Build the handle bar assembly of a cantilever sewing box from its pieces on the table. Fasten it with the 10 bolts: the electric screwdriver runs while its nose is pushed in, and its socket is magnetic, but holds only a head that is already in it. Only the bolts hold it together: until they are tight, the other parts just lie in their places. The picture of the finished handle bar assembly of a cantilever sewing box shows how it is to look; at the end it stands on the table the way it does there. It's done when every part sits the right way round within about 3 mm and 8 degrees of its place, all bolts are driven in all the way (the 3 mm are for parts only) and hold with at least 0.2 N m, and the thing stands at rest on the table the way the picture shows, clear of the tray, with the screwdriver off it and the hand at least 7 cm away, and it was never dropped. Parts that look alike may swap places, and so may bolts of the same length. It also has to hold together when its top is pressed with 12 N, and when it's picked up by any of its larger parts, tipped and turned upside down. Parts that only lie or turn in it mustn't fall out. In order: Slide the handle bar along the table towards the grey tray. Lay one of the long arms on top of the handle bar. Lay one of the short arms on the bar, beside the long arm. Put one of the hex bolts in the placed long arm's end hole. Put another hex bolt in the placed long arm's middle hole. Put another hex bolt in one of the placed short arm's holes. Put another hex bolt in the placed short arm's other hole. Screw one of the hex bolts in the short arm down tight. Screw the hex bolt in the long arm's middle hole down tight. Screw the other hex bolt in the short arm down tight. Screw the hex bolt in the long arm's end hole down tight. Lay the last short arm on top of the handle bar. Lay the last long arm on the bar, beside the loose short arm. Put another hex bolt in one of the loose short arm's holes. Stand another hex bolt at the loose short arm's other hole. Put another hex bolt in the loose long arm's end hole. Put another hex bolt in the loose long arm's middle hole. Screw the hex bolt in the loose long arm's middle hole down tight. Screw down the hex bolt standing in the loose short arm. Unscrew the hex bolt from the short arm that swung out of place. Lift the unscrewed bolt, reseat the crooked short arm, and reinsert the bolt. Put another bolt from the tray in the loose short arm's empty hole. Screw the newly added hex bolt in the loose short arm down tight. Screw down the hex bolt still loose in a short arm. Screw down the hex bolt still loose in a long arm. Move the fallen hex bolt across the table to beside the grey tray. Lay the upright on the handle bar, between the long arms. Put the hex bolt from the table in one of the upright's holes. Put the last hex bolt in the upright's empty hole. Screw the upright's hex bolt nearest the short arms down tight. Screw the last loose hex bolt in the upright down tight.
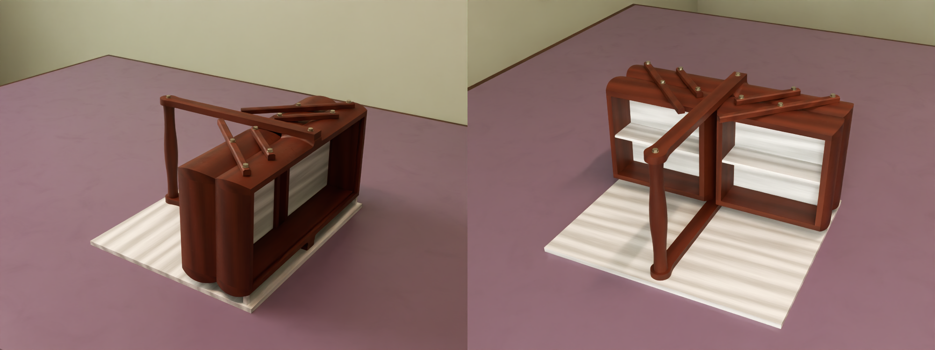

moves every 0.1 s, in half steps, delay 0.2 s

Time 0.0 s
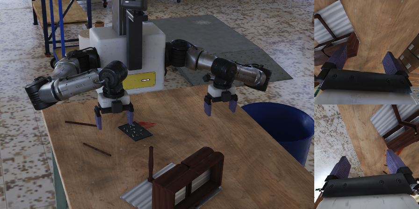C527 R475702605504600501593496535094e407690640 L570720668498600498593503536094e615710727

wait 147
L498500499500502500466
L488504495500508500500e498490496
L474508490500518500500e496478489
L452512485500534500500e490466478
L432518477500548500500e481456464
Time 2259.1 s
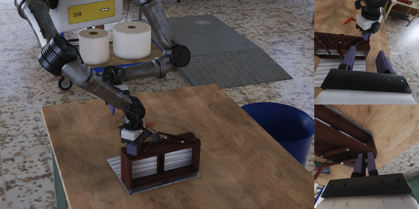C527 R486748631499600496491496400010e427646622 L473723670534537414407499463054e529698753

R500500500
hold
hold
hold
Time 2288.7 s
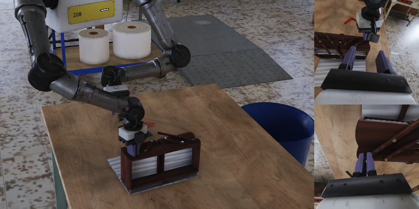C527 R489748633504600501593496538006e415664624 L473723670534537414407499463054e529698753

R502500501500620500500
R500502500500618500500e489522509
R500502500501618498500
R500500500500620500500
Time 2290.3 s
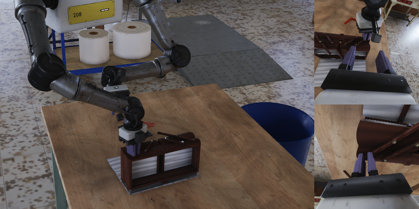C527 R489748634503600503554496584010e416661623 L473723670534537414407499463054e529699753

R501498498500382500500
R500498500500382500500e515480498
R502500501500382500500
R502500501500380500500
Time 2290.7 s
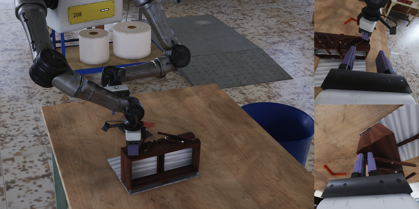C527 R487748635500600504458496591010e419656622 L473722670534537414407499463054e529698753

R500500500500380500500e514484496
R498500499499382502500
R501498498500382500500
R502500501500380500500e511484499
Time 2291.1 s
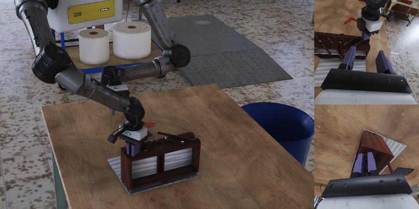C527 R486748634496600502403496524010e421653622 L473723670534537414407499463054e529698753

R500500500500380500500
R500498500500380500500
R498500499500380500500e510488501
R500502500500382500500
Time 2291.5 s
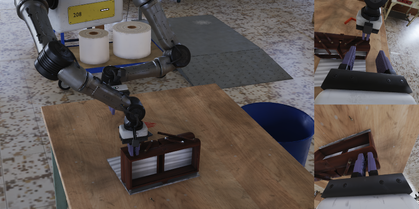C527 R485748633496600499415496448010e423650621 L473723670534537414407499463054e529698753

R501502498500382500490
R500500500500380500500e511488499
R500500500500406500500
R500500500500456500500
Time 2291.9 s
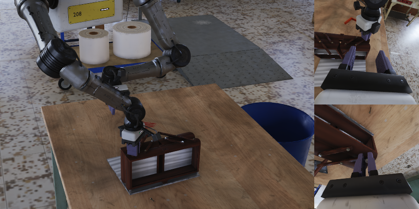C527 R486748631499600496487496401010e426648622 L473723670534537414407499463054e529698753

hold
hold
R500500500500500500500
hold
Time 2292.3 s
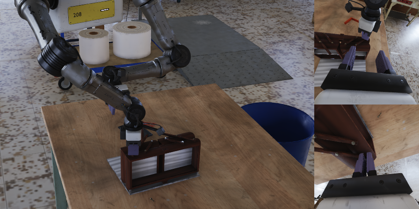C527 R486748631500600496507496400006e426647622 L473723670534537414407499463054e529698753

hold
hold
hold
hold
